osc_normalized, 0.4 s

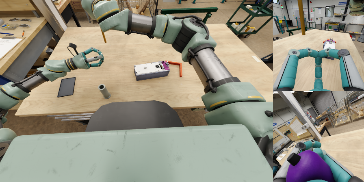R 654 190 392, 86 50 -2, 21 -40 -89, 9, tips 0 0 136, -14 -8 56, 18 -12 84. L 530 168 186, 41 -91 -4, -76 -37 53, 0, tips 0 8 132, 7 -4 131, -6 -4 131. Base. Camera 92 0 540, 49 -3 -87, -5 -100 0

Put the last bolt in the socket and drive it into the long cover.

[0.000, 0.000, 0.000, 0.000, 0.000, 0.000, 1.00, 0.000, 0.000, 0.000, 0.000, 0.000, 0.000, 0.000, 0.000, 0.000, 0.094, -0.225, 0.026, -0.010, -0.064, -0.008, 1.00, 0.000, 0.000, 0.000, 0.000, 0.000, 0.000, 0.000, 0.000, 0.000, 0.000, 0.000, 0.000]
